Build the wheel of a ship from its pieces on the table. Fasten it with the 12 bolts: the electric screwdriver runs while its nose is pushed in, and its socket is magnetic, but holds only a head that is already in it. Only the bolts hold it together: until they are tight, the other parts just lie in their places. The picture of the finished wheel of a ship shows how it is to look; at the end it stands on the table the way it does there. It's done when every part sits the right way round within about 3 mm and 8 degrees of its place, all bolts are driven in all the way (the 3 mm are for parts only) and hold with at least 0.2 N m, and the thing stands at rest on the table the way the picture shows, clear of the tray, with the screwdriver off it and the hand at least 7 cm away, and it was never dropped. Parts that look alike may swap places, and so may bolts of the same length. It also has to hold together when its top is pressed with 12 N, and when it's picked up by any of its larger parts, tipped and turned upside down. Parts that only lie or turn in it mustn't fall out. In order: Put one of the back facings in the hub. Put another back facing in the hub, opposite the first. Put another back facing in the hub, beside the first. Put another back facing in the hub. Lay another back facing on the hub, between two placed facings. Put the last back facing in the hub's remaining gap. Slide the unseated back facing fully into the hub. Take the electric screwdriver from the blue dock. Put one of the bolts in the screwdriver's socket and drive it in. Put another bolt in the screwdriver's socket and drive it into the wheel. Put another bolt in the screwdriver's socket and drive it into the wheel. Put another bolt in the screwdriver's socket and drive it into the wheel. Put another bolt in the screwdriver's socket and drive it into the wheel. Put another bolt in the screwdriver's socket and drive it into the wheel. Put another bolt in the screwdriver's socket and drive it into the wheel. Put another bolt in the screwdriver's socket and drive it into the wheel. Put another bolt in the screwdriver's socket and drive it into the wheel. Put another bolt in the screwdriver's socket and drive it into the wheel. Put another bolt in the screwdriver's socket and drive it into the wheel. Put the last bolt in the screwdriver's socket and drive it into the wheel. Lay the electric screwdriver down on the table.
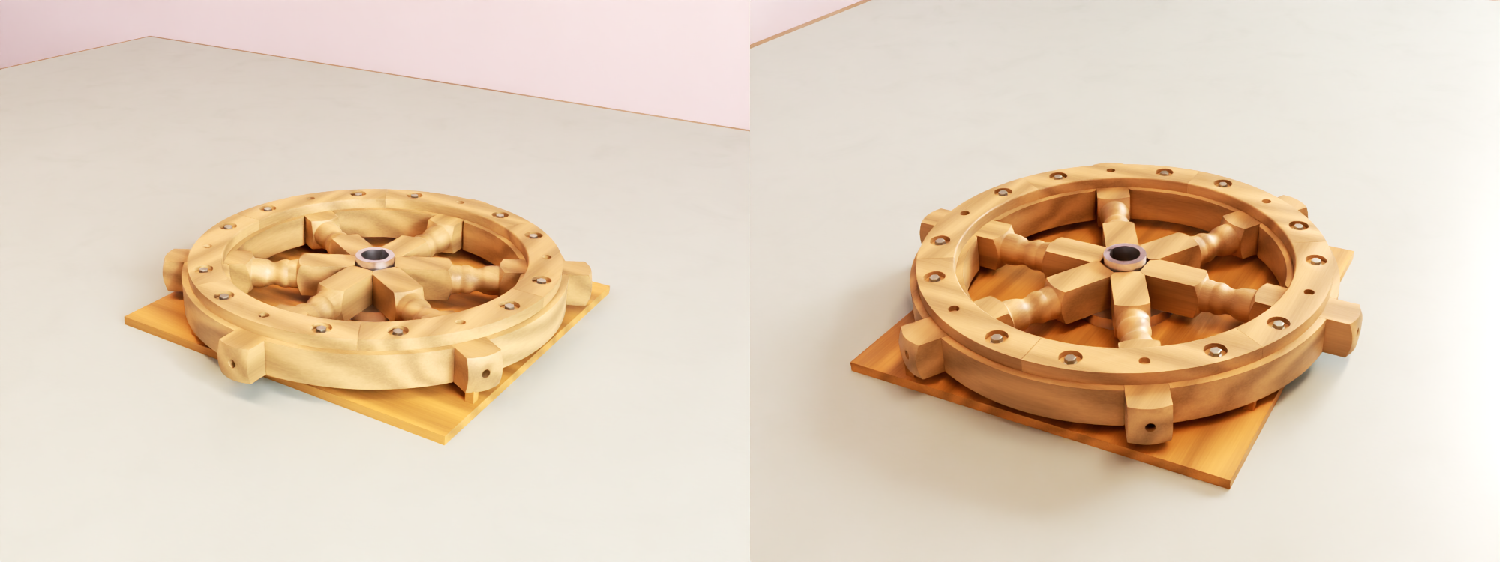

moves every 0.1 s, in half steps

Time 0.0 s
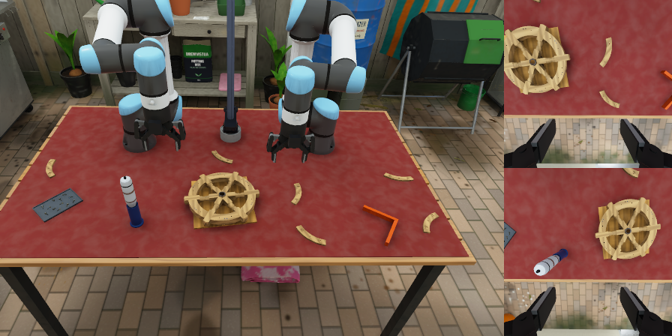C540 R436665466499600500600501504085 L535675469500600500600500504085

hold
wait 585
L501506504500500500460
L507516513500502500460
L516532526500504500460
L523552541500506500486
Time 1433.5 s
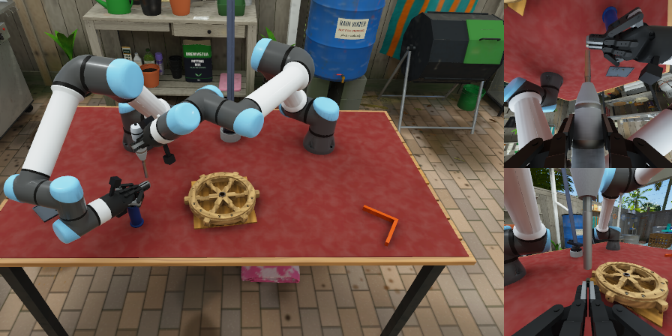C540 R415710472560510579580500439002 L416667474438565545441499419037

L502514499500488500500
L502516499500486500500
L500512500500488500500
L500506500500492500500
L501504502
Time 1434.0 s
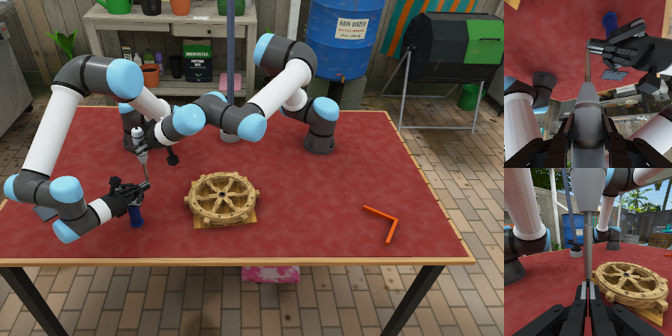C540 R415710471560510579580500439002 L416670474434565539449499414037

L502504499
L500502500
L500502500
L500502500
L502502499500496500500
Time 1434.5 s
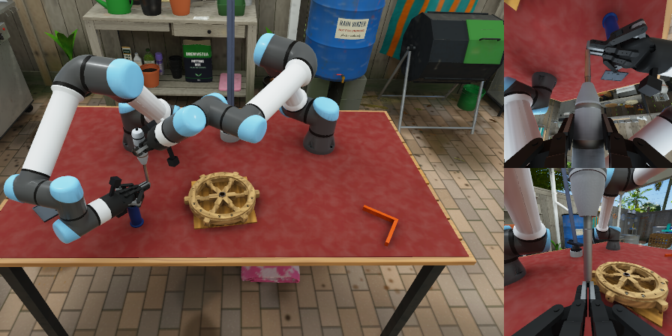C540 R415710471560510579580500439002 L416671474434565538449499414037

L502500499500488500500
R500498500 L500500500500480500500
L500500500499476498500
L500500500499474498500
L500500500500472500500
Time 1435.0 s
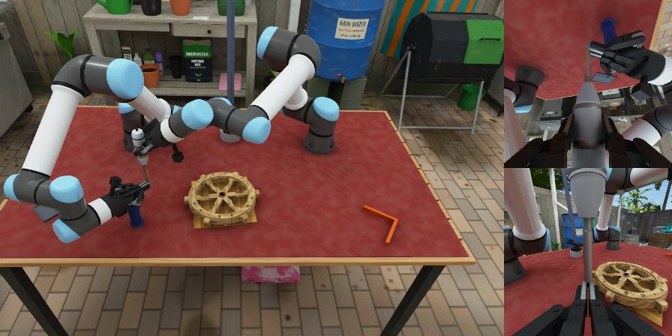C540 R415710471560510579580500439002 L416672474428565524468500405037

L501500502500478500500
L501500502
hold
hold
hold
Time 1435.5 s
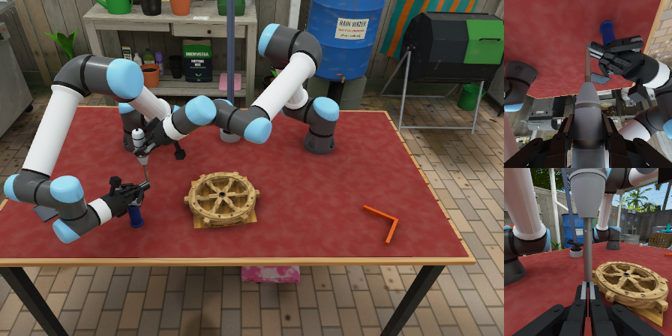C540 R415710472560510579580500439002 L416672474426565519475499403037

hold
hold
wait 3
L500500500
hold
hold
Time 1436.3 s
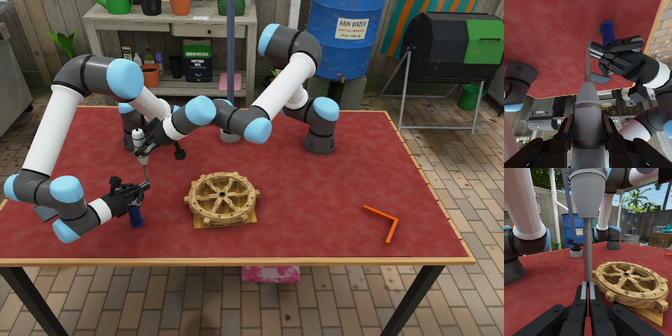C540 R415710471560510579580500439002 L416672474426565519474500403037

hold
hold
hold
hold
hold
R500498500502500499500
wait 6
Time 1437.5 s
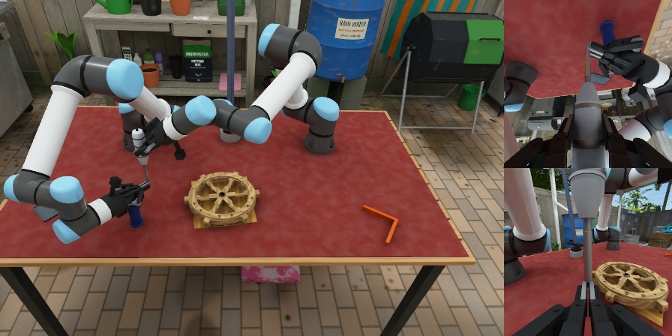C540 R415710471560510579580500439002 L416672474426565519474500403037

hold
hold
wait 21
R500500500500500500514
R500500500500500500504
R497500499 L500498500
